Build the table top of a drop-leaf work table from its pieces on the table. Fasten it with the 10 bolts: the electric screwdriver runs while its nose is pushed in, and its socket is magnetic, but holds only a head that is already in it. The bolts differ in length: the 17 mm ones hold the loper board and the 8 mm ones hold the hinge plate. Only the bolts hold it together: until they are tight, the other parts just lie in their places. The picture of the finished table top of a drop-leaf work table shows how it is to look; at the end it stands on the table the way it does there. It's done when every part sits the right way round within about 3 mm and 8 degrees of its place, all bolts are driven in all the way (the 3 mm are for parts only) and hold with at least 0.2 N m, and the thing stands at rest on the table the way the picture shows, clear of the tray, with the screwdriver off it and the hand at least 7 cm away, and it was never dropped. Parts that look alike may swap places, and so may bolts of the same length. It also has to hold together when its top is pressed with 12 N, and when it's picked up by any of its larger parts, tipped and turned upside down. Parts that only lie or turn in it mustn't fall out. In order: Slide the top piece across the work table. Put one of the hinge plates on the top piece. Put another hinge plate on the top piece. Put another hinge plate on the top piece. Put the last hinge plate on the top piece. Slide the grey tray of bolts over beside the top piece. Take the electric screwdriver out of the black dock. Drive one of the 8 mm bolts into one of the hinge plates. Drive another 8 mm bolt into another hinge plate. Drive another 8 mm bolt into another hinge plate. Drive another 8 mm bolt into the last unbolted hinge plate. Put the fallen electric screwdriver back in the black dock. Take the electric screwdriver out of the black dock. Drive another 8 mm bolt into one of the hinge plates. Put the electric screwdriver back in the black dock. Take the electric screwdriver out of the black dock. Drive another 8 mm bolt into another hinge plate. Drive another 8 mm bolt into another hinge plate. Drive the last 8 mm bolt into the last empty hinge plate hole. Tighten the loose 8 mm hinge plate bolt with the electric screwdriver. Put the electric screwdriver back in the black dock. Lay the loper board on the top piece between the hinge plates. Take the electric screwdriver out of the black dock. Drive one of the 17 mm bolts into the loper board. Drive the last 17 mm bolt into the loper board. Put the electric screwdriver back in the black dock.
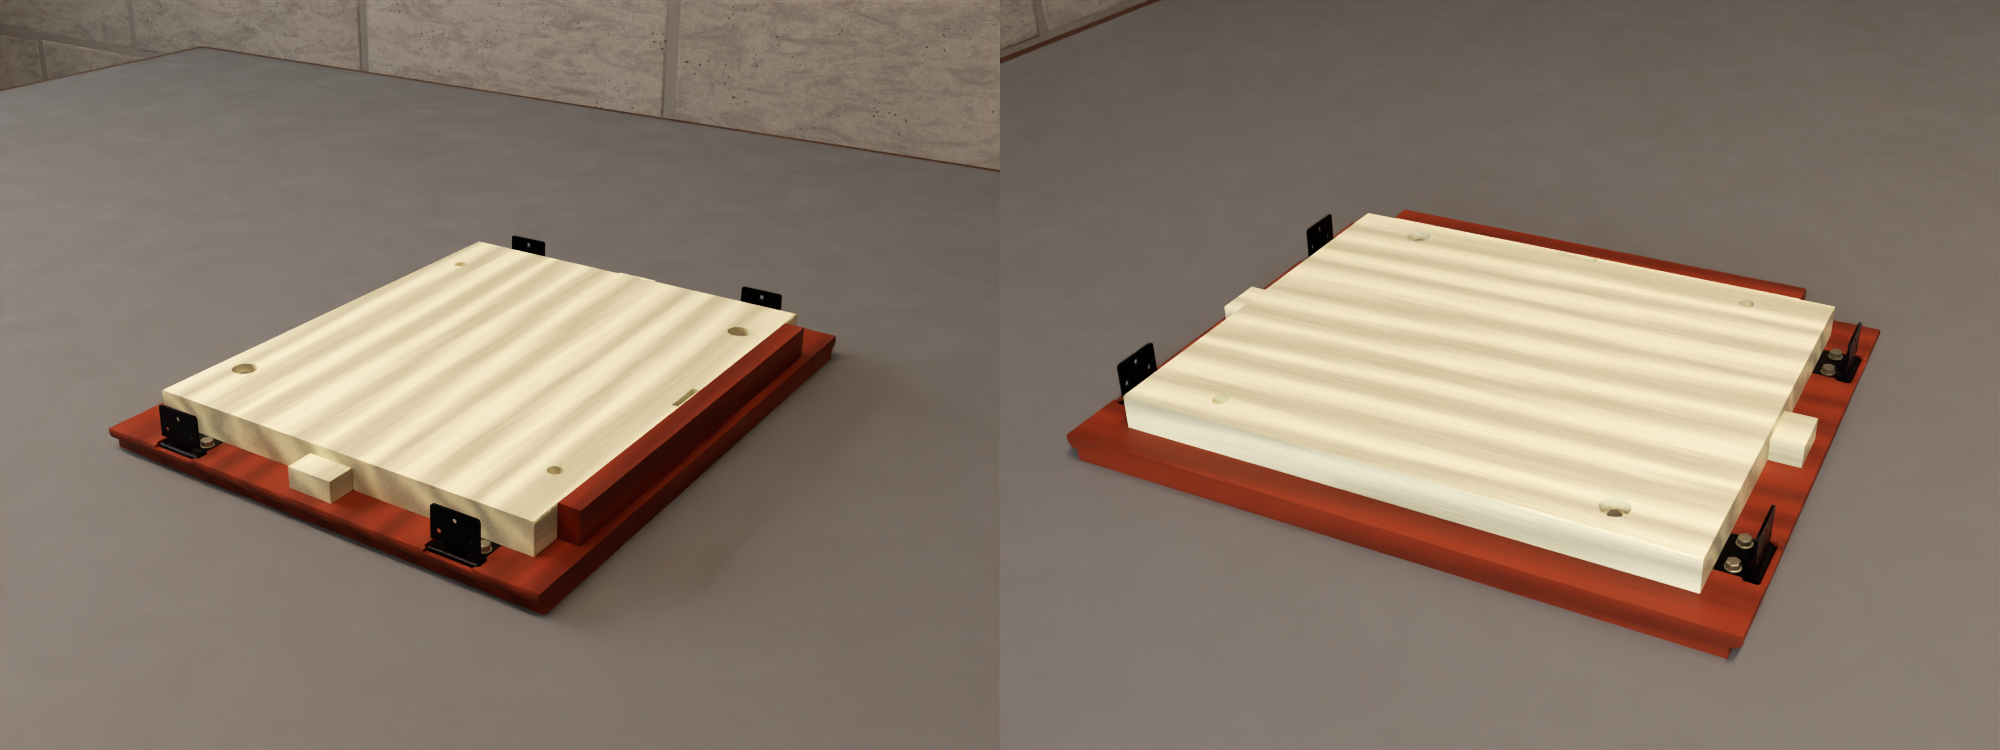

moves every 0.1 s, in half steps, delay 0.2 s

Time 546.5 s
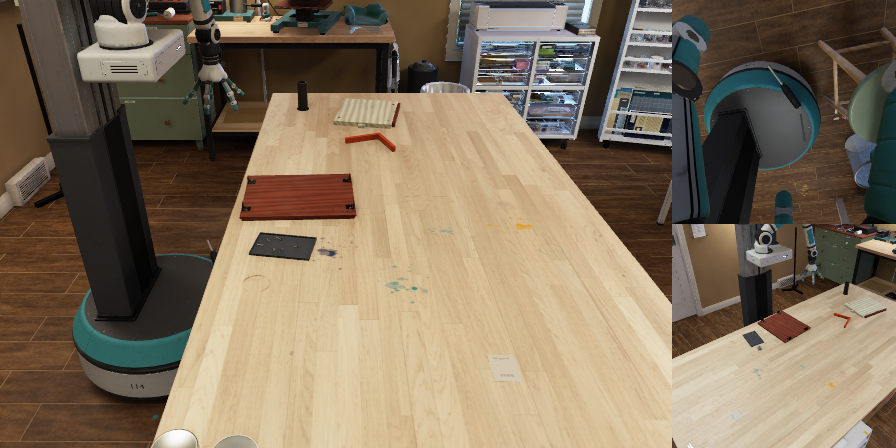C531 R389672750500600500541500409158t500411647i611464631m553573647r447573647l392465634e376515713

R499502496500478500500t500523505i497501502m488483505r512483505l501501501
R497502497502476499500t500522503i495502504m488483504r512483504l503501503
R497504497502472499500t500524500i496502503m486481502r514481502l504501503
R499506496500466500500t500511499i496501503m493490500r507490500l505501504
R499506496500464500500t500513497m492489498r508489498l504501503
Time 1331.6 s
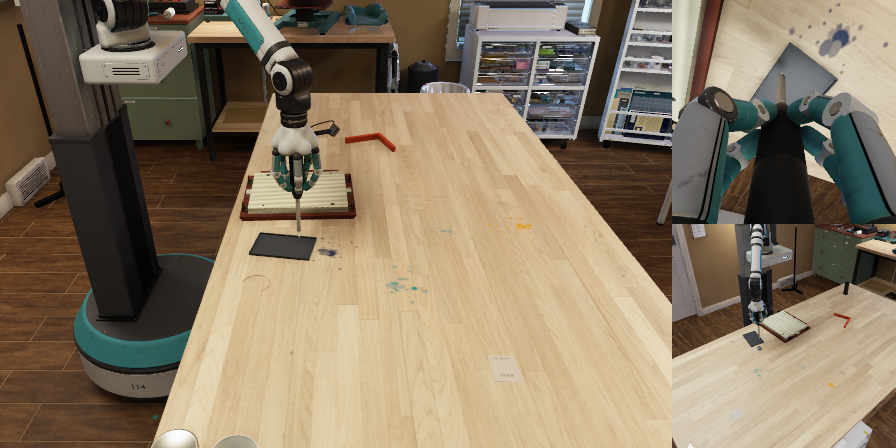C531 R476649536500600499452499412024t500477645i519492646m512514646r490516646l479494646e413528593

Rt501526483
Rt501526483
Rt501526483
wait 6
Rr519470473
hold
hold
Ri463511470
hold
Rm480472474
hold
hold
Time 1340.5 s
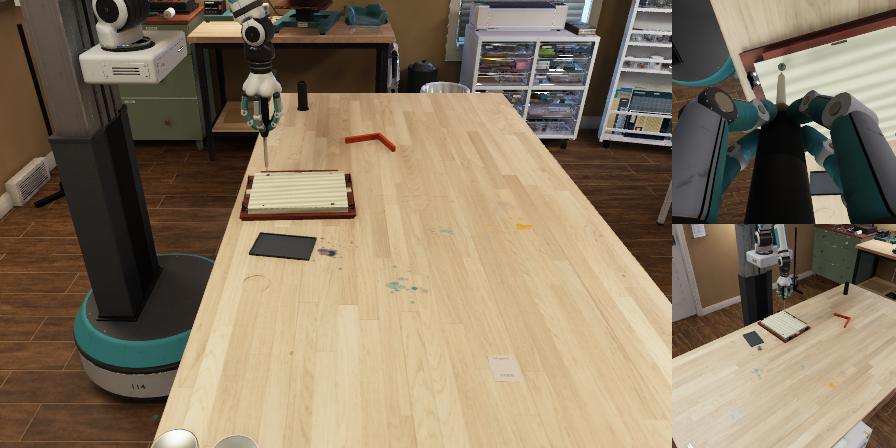C531 R450642615500600499539499408024t500477645i519492646m512514646r490516646l479494646e398493632

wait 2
R498498501
R500500503
R500504506
R500506506
R500508506
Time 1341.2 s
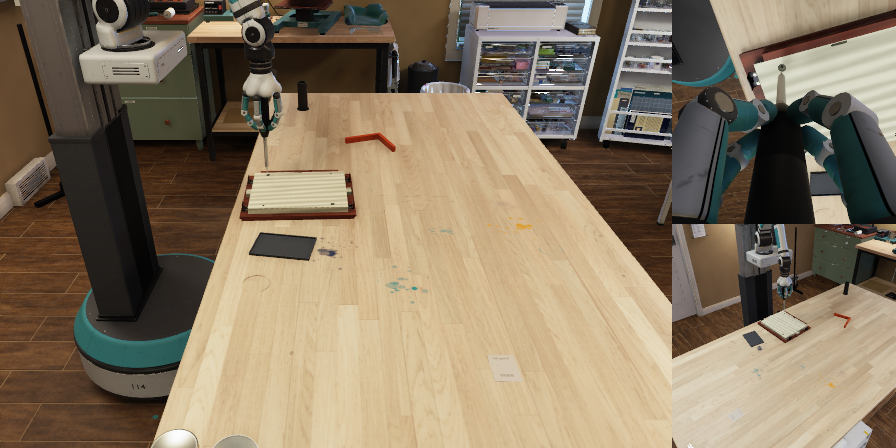C531 R450642616500600499539499408024t500477645i519492646m512514646r490516646l479494646e399493632

R500508503502500499500
R498508501
R497506500
R497506500
R499506498t500527483
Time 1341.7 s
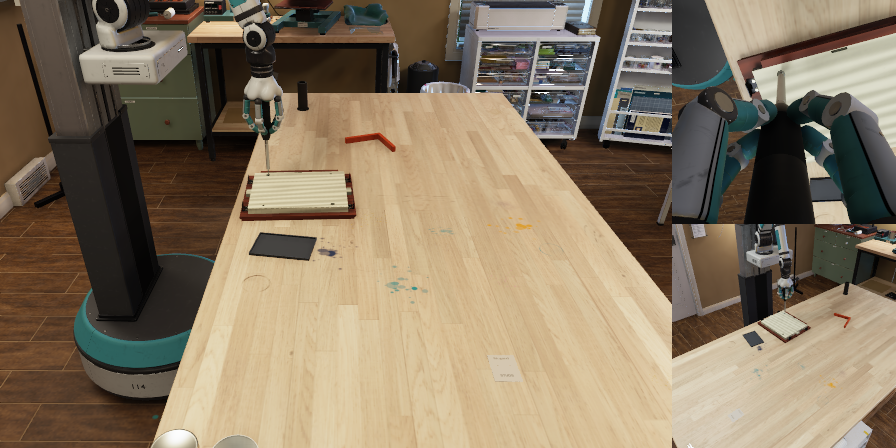C531 R450645617501600499539499408024t500477645i519492646m512514646r490516646l479494646e401494631

R499506498
R497506500
R497496500m480473476r518470474
hold
hold
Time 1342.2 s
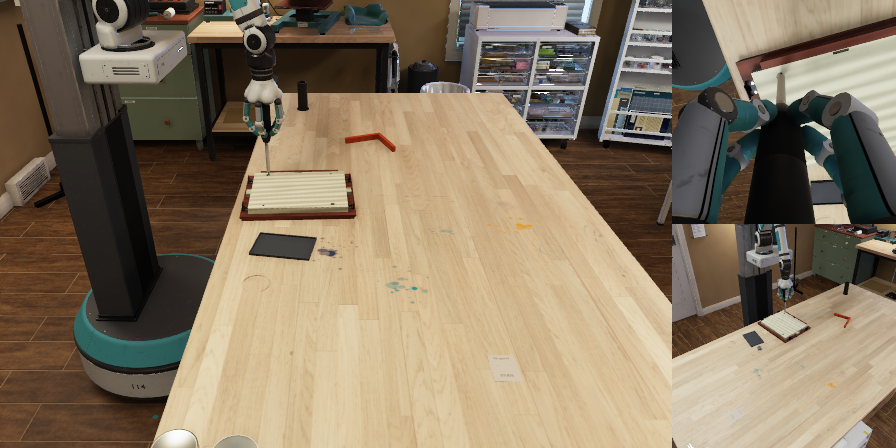C531 R450647617501600499539499408024t500477645i519492646m512514646r490516646l479494646e403495631

hold
hold
hold
hold
hold
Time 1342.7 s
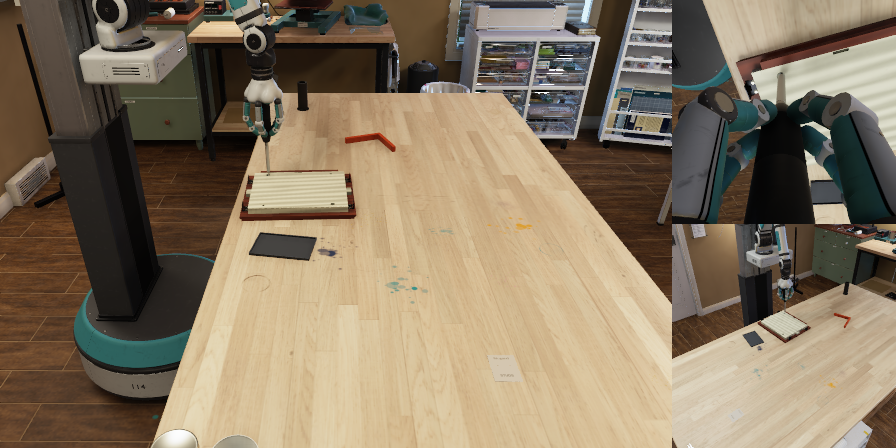C531 R450647617501600499539499408024t500477645i519492646m512514646r490516646l479494646e402495631

R497498497
R496498495l538507472
R495498494
hold
R497498497
R502498499
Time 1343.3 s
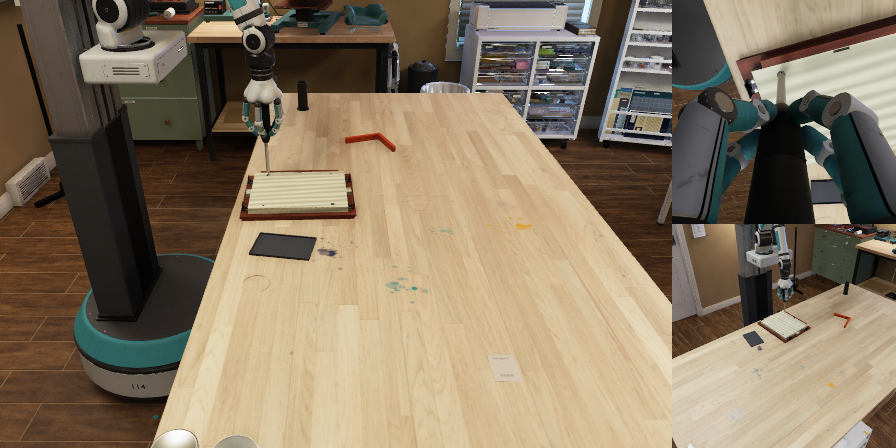C531 R450647616501600499539499408024t500477645i519492646m512514646r490516646l479494646e402495631

hold
R501496502
R498496504
R495496504
R493496501
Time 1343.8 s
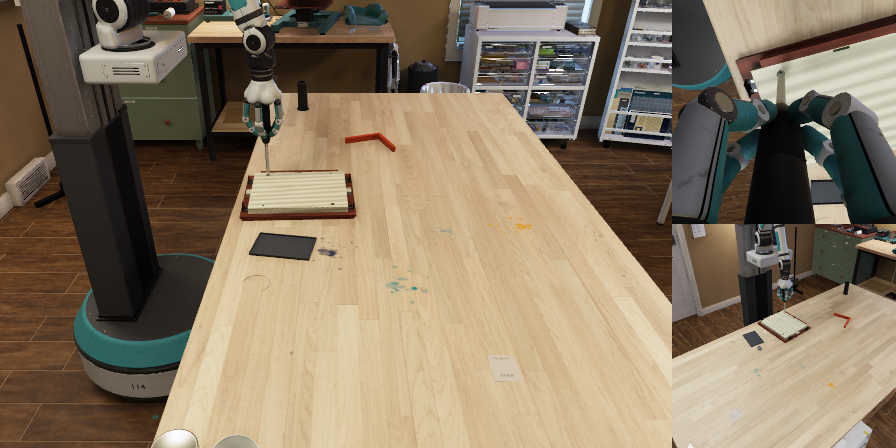C531 R450647616501600499539499408024t500477645i519492646m512514646r490516646l479494646e402495631

R495496497
R496498495
R500500497
R500502500
R500504500
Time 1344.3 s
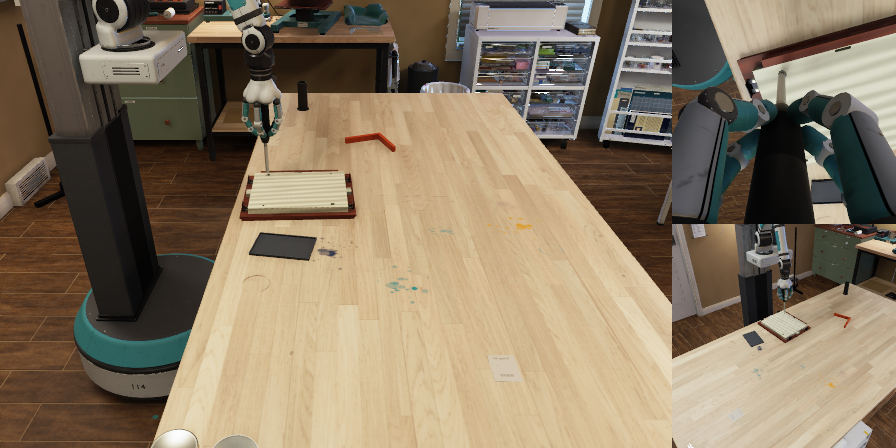C531 R450647616501600499539499408024t500477645i519492646m512514646r490516646l479494646e402495631

R499506498
R499508498
R497508500
R497508500
R497508500
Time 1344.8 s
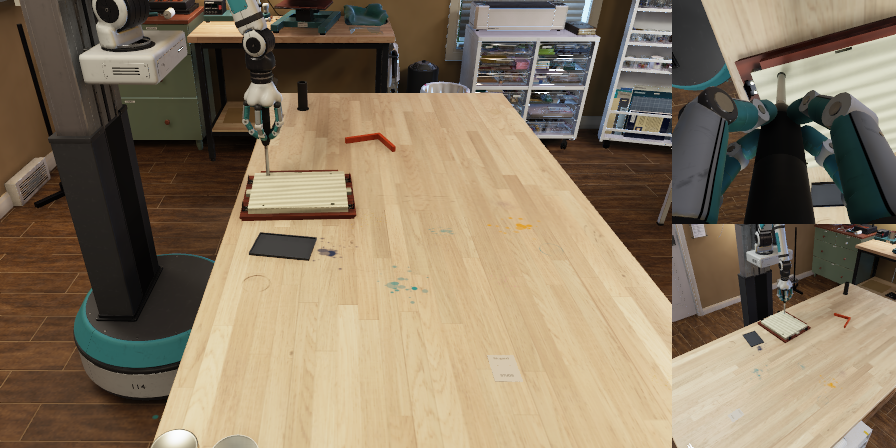C531 R450649616501600499539499408024t500477645i519492646m512514646r490516646l479494646e404496630

hold
R497496500
hold
hold
hold
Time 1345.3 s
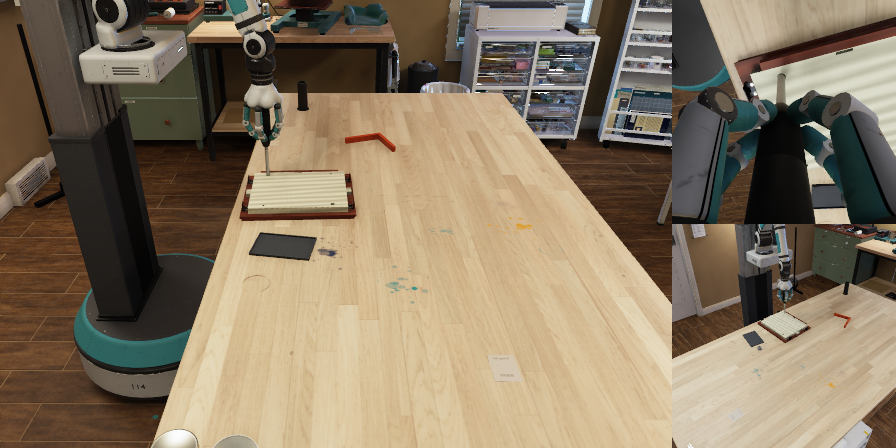C531 R450650616501600499539499408024t500477645i519492646m512514646r490516646l479494646e404497630

Rt500527482
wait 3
R497502500
R497506500t500526484i465511473m481474478r518471476l536508474
R497510500t500513493i481506489m490486491r509485490l519504490
R497510500t500499500i499500500m500499500r500499500l501500500
R497508500i501500500m500501500r499500500l500499500
Rt500498501i501502500m499501500r499500501l500499500
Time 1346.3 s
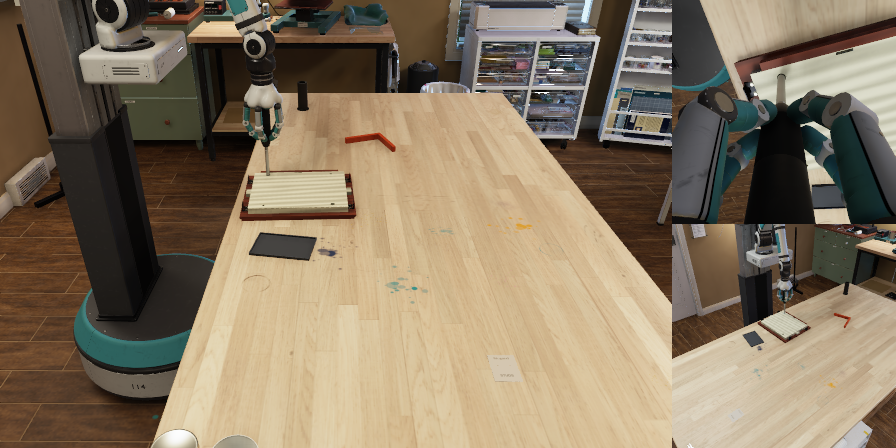C531 R450650616501600499539499408024t500477645i519492646m512514646r490516646l478494646e405497630

R497508500t500510496i485507492m489487491r508487492l516504492
R497508500t500520489i471511481m481476480r517476481l530509481
Rt500527483i463513471m477470471r522469471l538511472
Ri465512472r521470472
hold
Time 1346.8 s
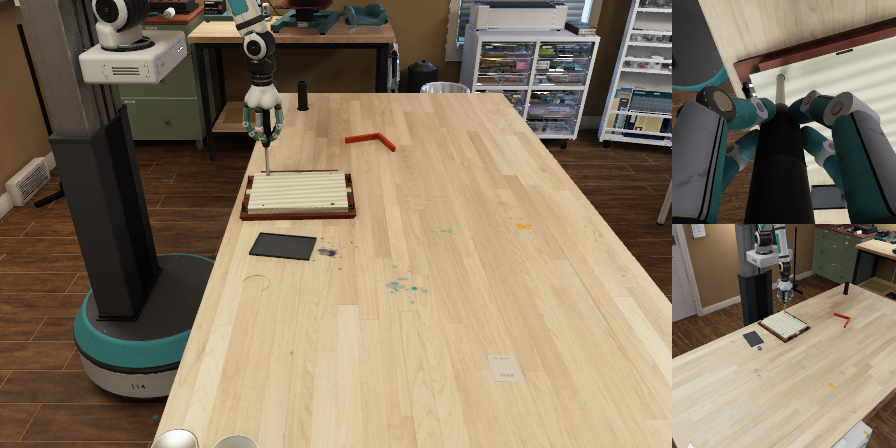C531 R450651616501600499539499408025t500476646i519492646m511514646r489516646l477494646e405497630

R494508500
hold
hold
R497508500
hold
